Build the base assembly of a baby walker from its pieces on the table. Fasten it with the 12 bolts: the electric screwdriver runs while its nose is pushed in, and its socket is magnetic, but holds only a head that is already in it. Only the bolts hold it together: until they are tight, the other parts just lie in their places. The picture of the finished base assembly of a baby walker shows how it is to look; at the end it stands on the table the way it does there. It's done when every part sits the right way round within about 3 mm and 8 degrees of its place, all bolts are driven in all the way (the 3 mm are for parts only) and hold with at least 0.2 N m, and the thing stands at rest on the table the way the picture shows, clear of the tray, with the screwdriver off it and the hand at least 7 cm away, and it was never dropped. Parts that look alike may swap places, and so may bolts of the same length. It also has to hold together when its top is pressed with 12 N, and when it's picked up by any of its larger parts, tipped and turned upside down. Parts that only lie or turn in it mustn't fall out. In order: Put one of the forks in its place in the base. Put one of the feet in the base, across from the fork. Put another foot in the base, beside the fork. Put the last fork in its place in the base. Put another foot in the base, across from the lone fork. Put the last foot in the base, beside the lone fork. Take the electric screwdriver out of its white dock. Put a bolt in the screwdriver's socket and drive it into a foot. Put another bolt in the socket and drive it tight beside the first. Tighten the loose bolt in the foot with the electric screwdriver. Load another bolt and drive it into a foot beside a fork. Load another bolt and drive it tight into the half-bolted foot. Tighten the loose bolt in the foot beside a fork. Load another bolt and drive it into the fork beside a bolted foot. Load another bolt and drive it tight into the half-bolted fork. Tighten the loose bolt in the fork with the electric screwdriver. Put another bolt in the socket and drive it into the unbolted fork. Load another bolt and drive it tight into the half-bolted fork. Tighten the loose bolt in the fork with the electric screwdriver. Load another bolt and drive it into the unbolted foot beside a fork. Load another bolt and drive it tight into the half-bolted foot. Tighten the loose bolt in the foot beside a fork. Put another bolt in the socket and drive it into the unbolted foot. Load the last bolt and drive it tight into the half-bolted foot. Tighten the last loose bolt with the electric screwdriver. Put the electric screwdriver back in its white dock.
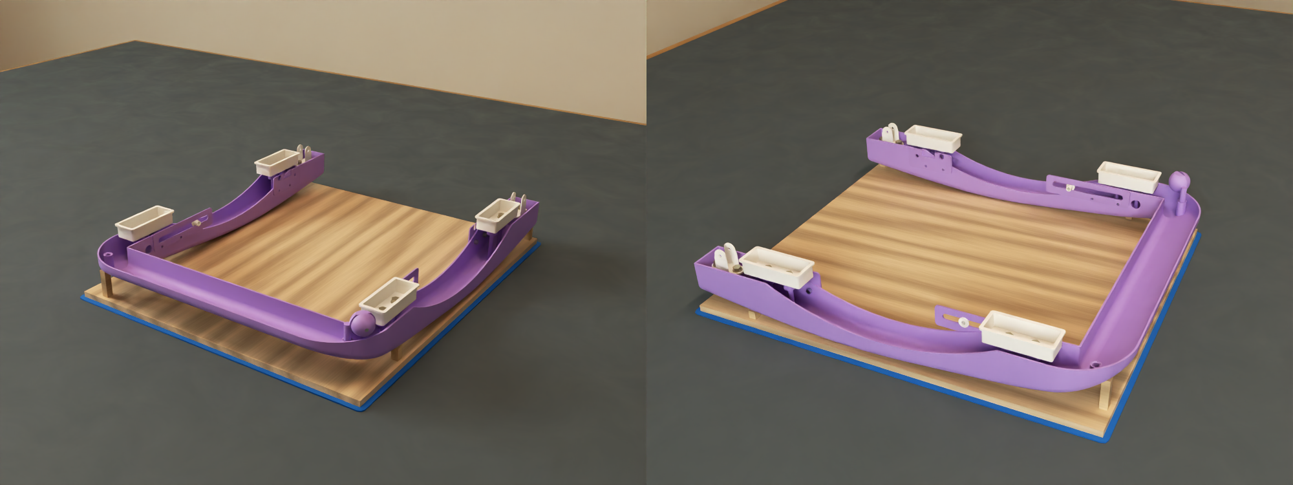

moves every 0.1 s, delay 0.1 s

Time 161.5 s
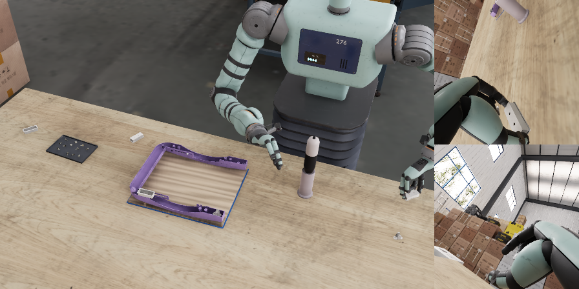C540 R544733509539551423496418443018t512518604i513561606m505537562e507752622 L644763514509598480591500542028t512490605i513435606m506464560e711723585

L476456496513494506500
L475455496513493507500t501493499m500500497e502477454
L474455495513493508500
L473457495514493508500m500499498
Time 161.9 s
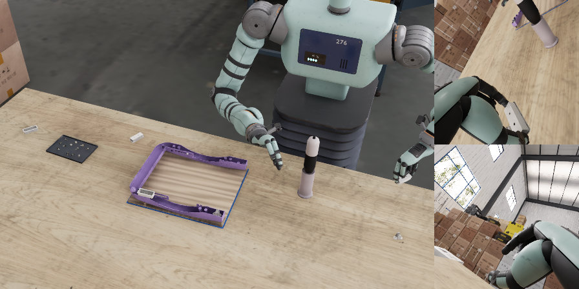C540 R544733509539551423496418443018t512518604i513561606m505537562e507752622 L633744512500600500586500551028t513490605i513435606m505464556e714714565

L473463495514493508500i500507499
L473471494514493508500
L472479494514493508500
L471486495514493509500i501507499e483503474
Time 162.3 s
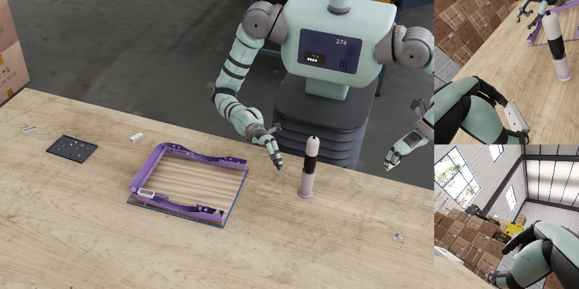C540 R544733509539551423496418443018t512518604i513561606m505537562e507752623 L621730510489597521580496560028t513490604i512435606m505463555e711702547

L471489495514493509500
L471489495515493508500
L471489495515493508500t500493500
L471489495514492509500
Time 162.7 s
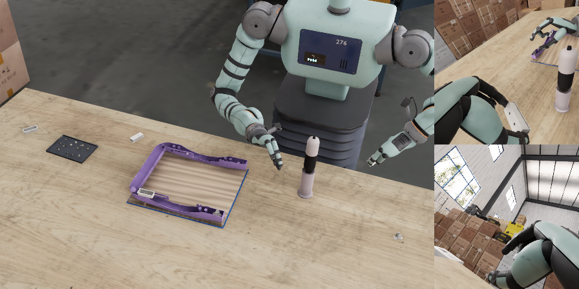C540 R544733509539551423496418443018t512518604i513561606m505537562e507752622 L608725508475588540574491567028t513490604i513435606m505463555e703703536

L471490496514492509500
L471491496514493508500e479514486
L472491495514493508500
L472491495514492508500
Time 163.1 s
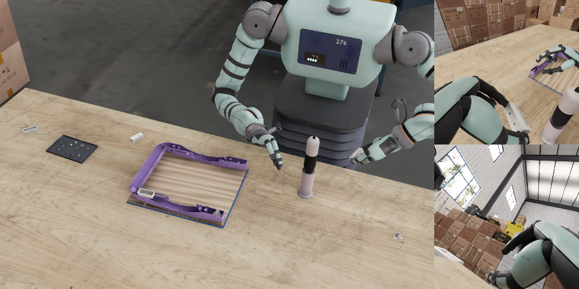C540 R544733509539551423496418443018t512518604i513561606m505537562e507752623 L594721506459573555567484572028t513490605i513435605m505463555e694707529

L472491496514492508500
L472491495514492508500
L472495495514492508500
L473500496514492508500
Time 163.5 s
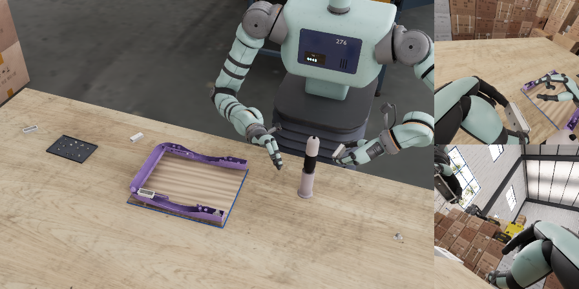C540 R544733509539551423496418443018t512518604i513561606m505537562e507752623 L582717503445554563561474575028t513490605i513435605m505463555e685711524

L473508496514492508500
L472516496514492508500e476528503
L472522496514492508500
L472527497514492508500
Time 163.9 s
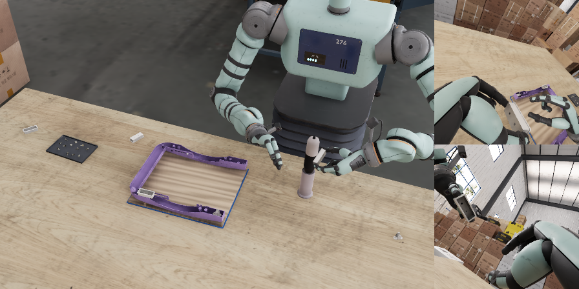C540 R544733510539551423496418443018t512518604i513561606m505537562e507752623 L569722500432532566556464575028t513490605i513435605m505463555e676720523

L472529497514492507500
L472530496513492507500
L475527498512493506500
L480521500510494505500
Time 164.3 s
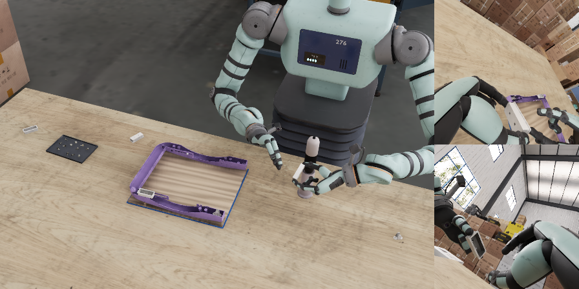C540 R544733510539551423496418443018t512518604i513561606m505537562e507752623 L556734498423510563553454571028t513490605i513435605m505463555e665732528

L487514500506496504500
L492509500503497502500
L497504501501498501500
hold
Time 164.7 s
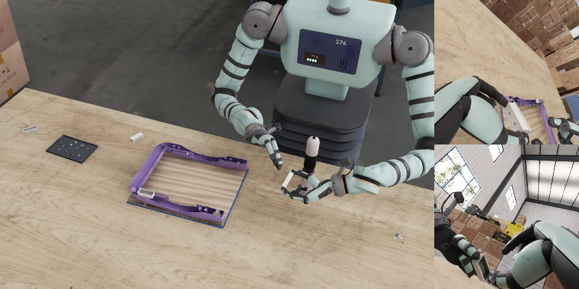C540 R544733510539551423496418443018t512518604i513561606m505537562e507752623 L551740498420501560552451570028t513490605i513435605m505463555e658738531

hold
hold
hold
hold
hold
L500498501
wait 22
R501500499
R503501497
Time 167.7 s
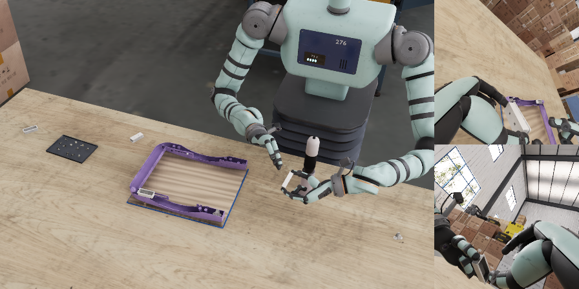C540 R544733510539551423496418443018t512518604i513561606m505537562e507752623 L551740498420501559552451570028t513490605i513435605m505463555e658738532

R504503494500500501500
R505506491501499501500
R505506490501499501500
R505506491500499501500
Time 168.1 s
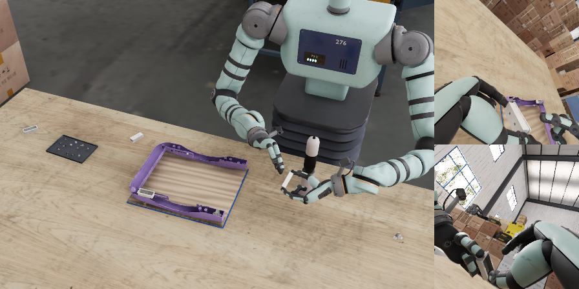C540 R546735507539552424497418443018t512518604i513561606m505537562e507752620 L551740498420501559552451570028t513490605i513435605m505463555e658738532

R505505493
R504503495
R503502496
R502501497
